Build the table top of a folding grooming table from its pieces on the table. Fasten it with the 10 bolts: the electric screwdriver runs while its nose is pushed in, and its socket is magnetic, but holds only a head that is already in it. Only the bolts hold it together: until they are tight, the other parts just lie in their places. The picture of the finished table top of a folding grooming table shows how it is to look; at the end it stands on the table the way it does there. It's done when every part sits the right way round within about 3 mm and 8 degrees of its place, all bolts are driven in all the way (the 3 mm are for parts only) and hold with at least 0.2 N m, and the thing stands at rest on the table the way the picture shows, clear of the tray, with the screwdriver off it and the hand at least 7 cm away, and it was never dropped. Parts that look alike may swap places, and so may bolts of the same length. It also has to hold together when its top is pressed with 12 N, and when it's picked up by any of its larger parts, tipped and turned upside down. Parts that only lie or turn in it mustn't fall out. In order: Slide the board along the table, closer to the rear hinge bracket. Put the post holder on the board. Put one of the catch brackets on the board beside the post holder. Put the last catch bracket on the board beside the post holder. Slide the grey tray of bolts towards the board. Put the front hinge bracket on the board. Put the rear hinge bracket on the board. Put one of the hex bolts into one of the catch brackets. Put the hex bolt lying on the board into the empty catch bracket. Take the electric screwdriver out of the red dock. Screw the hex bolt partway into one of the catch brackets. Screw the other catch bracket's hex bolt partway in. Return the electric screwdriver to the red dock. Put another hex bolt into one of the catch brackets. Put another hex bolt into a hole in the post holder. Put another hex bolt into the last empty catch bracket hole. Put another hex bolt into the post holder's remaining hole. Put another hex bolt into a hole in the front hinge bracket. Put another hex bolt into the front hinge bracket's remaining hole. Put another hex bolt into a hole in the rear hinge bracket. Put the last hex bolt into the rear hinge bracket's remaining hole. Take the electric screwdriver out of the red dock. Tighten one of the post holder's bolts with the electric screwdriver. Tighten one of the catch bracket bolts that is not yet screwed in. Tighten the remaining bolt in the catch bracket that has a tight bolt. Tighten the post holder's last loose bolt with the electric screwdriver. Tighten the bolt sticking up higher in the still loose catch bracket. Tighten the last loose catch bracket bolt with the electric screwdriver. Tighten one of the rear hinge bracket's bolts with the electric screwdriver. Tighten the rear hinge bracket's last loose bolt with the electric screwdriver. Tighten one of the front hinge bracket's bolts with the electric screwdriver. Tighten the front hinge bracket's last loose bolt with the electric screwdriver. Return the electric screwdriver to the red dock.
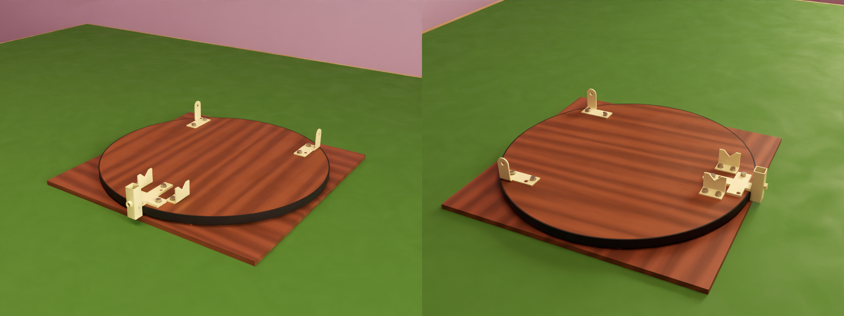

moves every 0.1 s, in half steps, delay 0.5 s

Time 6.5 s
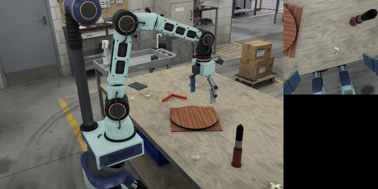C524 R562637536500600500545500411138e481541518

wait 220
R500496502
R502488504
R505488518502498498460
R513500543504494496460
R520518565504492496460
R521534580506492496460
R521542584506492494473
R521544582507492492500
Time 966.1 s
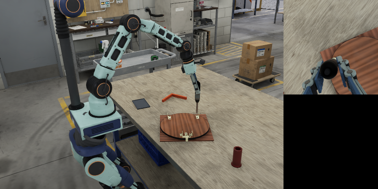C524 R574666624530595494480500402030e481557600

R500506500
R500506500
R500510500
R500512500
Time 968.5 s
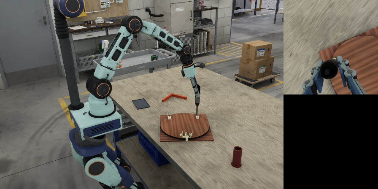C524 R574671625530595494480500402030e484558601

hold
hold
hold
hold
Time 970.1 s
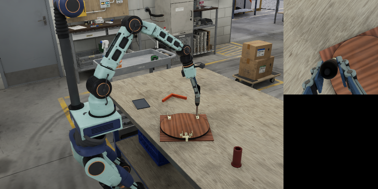C524 R574672625530595494480500402030e484559601

hold
hold
hold
hold
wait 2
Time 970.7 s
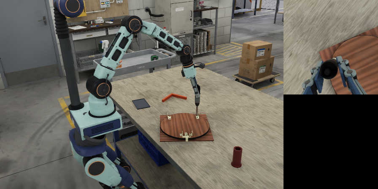C524 R574672625530595494480501402030e484558601

hold
R500506500
R500504500
R500502500
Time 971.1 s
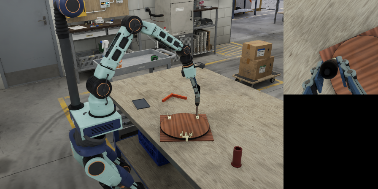C524 R574672625530595494480501402030e484558601

R500498500
R500496500
R500496500
R500492500
R500490500
R500488500
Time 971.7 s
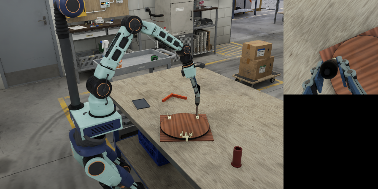C524 R574671625530595494480501402030e483558601

R498488500
R498490500
hold
hold
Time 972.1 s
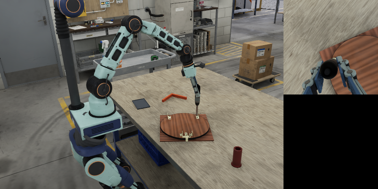C524 R574671625530595494480501402030e483558601

R500494500
hold
hold
hold
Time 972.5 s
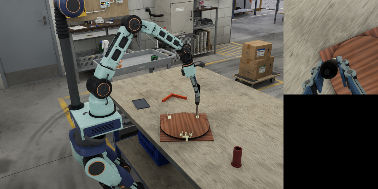C524 R574670624530595494480501402030e483558601

hold
hold
hold
hold
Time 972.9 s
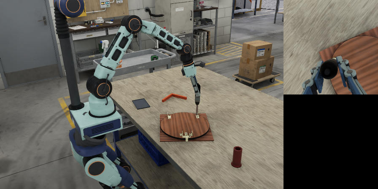C524 R574670624530595494480500402030e483558601

hold
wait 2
R498504500
hold
R498504500
